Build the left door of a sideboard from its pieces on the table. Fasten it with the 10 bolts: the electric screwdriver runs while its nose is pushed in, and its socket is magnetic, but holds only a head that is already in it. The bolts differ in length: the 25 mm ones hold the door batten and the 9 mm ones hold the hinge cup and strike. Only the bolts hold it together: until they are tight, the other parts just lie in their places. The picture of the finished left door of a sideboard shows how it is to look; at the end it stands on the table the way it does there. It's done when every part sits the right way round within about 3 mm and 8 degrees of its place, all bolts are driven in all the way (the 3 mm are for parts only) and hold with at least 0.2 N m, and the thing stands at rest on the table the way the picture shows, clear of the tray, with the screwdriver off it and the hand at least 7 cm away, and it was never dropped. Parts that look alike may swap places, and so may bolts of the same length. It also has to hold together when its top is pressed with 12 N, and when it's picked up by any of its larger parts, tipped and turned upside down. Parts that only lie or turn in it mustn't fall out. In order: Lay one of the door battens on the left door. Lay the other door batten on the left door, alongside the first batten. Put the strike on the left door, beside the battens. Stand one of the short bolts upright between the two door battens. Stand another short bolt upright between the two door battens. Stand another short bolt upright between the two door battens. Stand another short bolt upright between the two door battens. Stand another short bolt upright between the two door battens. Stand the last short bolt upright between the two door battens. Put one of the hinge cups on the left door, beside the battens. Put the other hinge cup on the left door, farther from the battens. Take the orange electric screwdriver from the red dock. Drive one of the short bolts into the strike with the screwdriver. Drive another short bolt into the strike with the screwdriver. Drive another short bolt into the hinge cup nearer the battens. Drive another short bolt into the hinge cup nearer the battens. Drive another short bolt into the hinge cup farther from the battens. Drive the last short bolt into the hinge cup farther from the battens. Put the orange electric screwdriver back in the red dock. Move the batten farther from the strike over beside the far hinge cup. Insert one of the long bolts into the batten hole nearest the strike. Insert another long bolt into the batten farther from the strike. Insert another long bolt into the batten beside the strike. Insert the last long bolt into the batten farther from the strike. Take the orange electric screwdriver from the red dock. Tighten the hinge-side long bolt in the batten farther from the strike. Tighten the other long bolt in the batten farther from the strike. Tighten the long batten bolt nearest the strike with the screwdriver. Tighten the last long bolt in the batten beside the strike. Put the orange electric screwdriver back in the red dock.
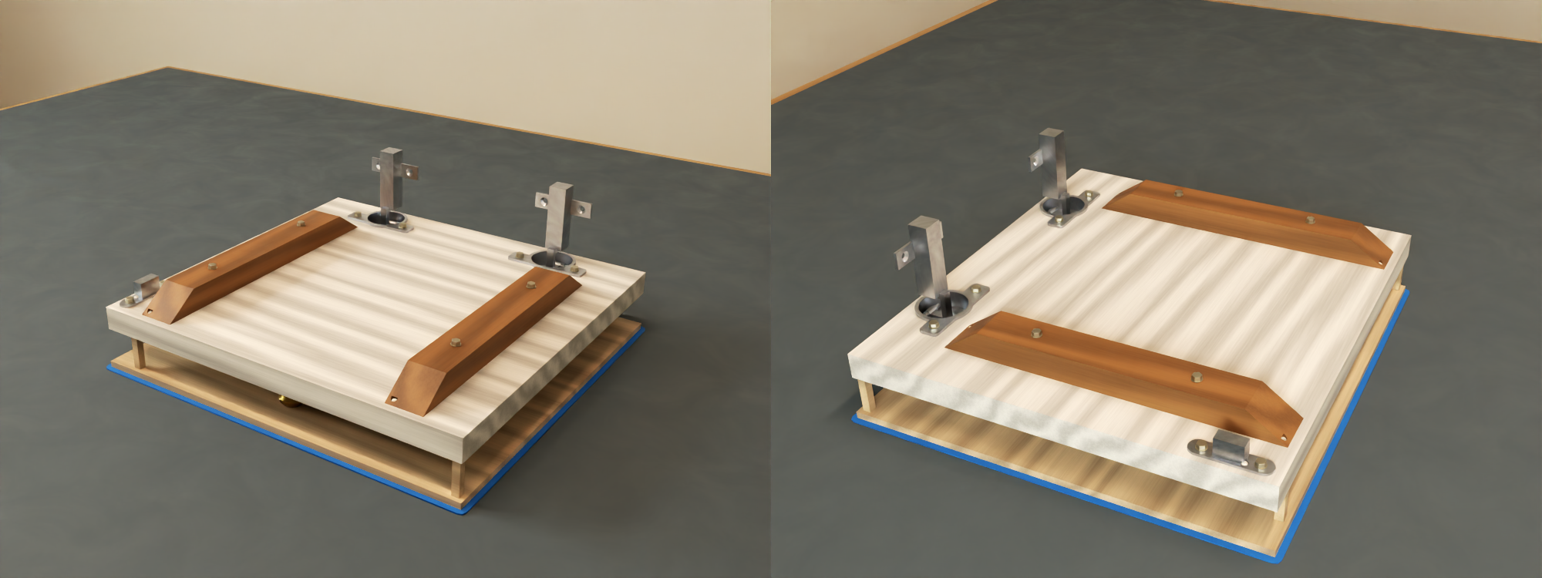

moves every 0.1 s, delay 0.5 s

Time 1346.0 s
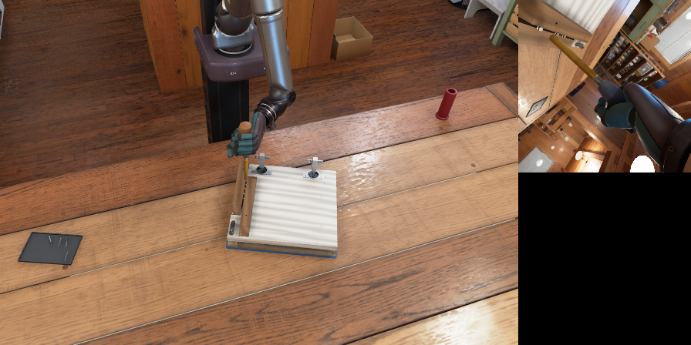C547 R479713473405505469531523408000t535563603i520537569m506535570r491528569l479527569e502617535

hold
hold
Rr498514481
hold
hold
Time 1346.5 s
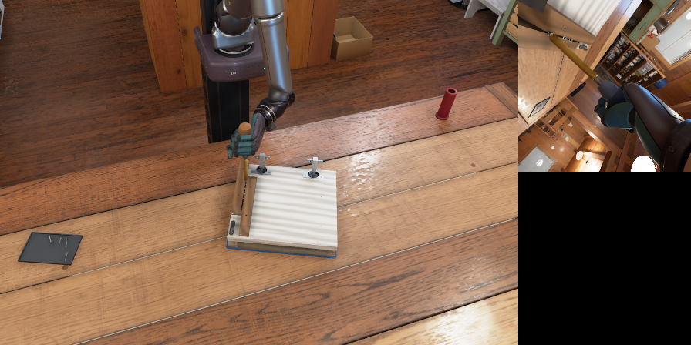C547 R479716474405505469532523408000t535563603i520537569m505535570r491528569l479527569e503619533

Ri501507487
hold
Rm499508486
hold
hold
hold
hold
hold
hold
Rr499514481
hold
hold
hold
hold
hold
hold
hold
hold
hold
Rr498514481
hold
Ri501507487
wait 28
Rr498514480
hold
hold
hold
hold
hold
hold
Ri501507488
hold
hold
hold
hold
hold
Rr498514481
hold
hold
hold
hold
hold
hold
hold
hold
hold
hold
Rm498508485
hold
hold
hold
hold
hold
hold
hold
hold
Ri501507487
hold
hold
hold
hold
hold
hold
hold
Rm499508486
hold
hold
hold
hold
hold
hold
hold
hold
hold
hold
hold
hold
hold
hold
hold
hold
hold
Rr499514481
hold
hold
hold
hold
hold
Rm498508486
hold
Rr498514481
hold
R500501501i500507488
R500502500
hold
hold
R499500501
R499502501
R499503501
R499503501500500500500
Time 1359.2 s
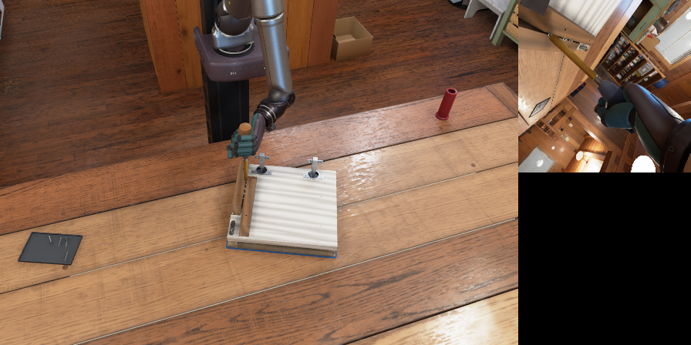C547 R479717473405505469532523408000t535563603i520537569m505535570r491528569l479527569e504619533

R499505501i501507487
R500506500
Rm499508486
hold
hold
hold
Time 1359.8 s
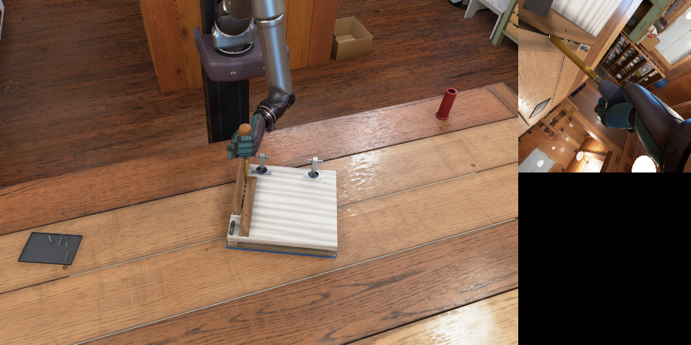C547 R479718473405506469532522408000t535563603i520537569m505535570r491528569l479527569e504620532

R499499501
R499497502
R499496502500500500500
R500496502
R500494501
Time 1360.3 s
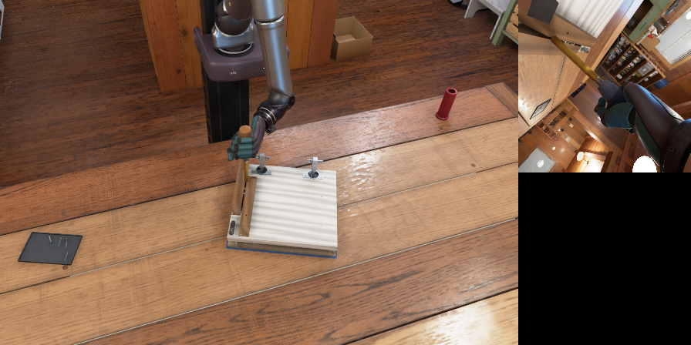C547 R479718473405506469532522408000t535563603i520537569m505535570r491528569l479527569e504621532

R499492501
R499491501
R499490501
hold
R499495501
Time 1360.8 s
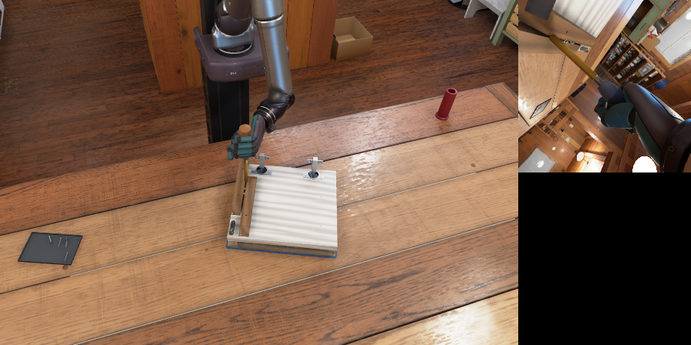C547 R479717473405506469532523408000t535563603i520537569m505535570r491528569l479527569e504620533

Ri501507487
hold
hold
hold
hold
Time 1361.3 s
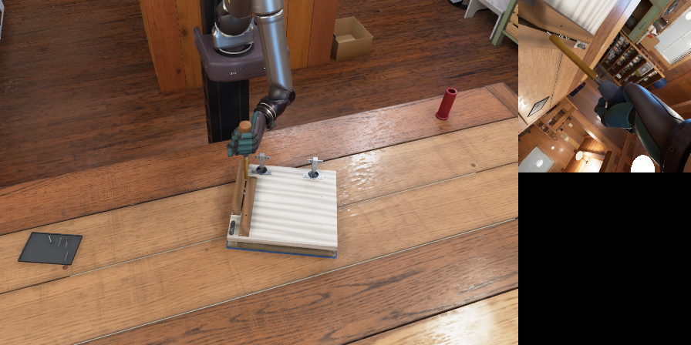C547 R479714473405505469532523408000t535563603i520537569m505535570r491528569l479527569e503617535

hold
hold
hold
hold
hold
hold
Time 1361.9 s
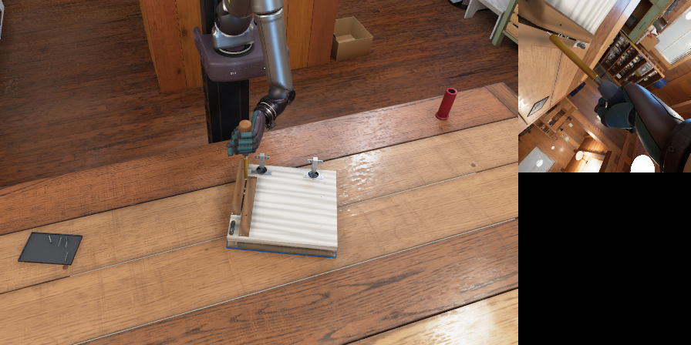C547 R479714473405505469532523408000t535563603i520537569m505535570r491528569l479527569e503617535

hold
hold
hold
hold
hold
hold
Rr498514481
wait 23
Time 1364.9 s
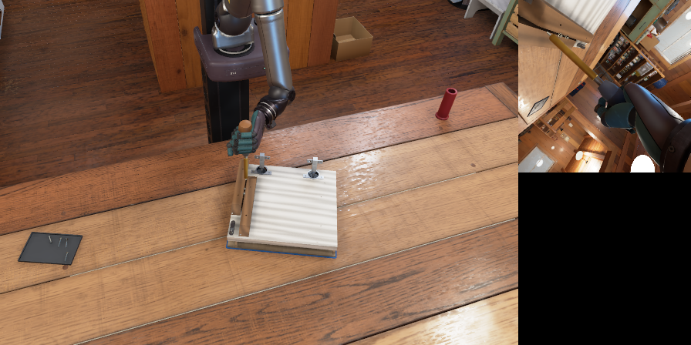C547 R479714473405505469532523408000t535563603i520537569m505535570r491528569l479527569e503617535

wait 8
Ri501507488
hold
hold
hold
hold
hold
hold
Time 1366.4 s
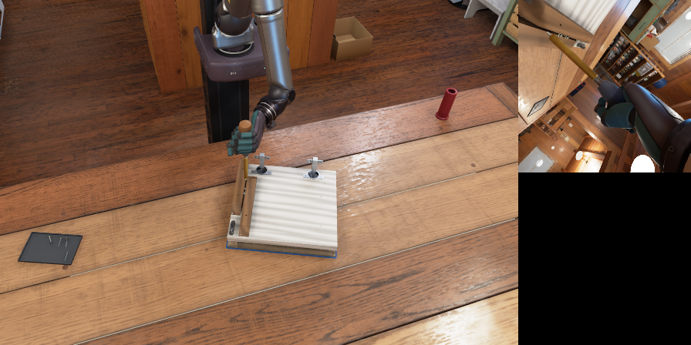C547 R479714473405505469532523408000t535563603i520537569m505535570r491528569l479527569e503617535

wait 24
Ri501507487
hold
hold
hold
hold
hold
hold
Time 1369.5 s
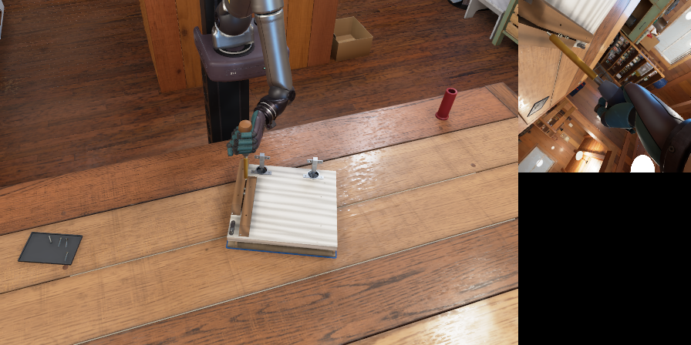C547 R479714473405505469532523408000t535563603i520537569m505535570r491528569l479527569e503617535

hold
hold
hold
hold
hold
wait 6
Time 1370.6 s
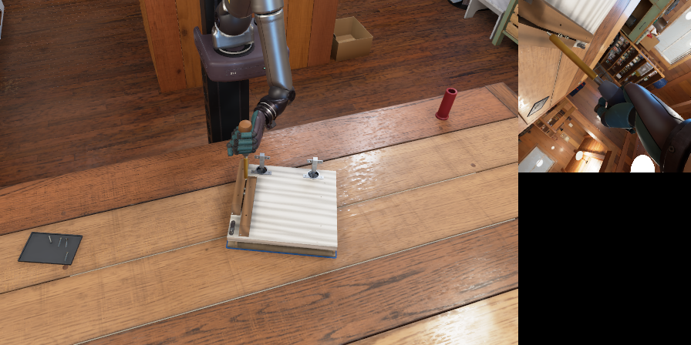C547 R479714473405505469532523408000t535563603i520537569m505535570r491528569l479527569e503617535

hold
hold
hold
hold
hold
hold
Rm498508487
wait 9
Rr499514480
Rm499508486
hold
hold
hold
hold
hold
Rr498514481
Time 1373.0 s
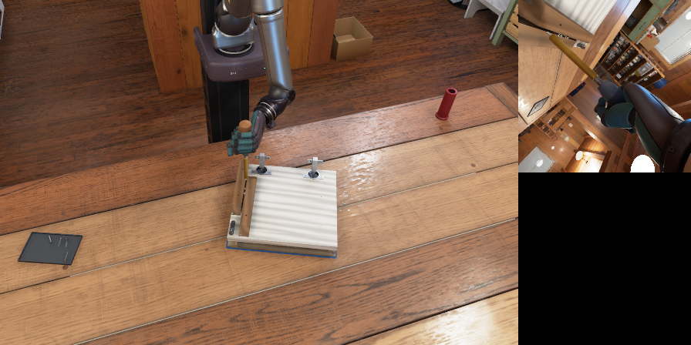C547 R479714473405505469532523408000t535563603i520537569m506535570r491528569l479527569e503617535

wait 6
Ri500507488
hold
hold
hold
hold
hold
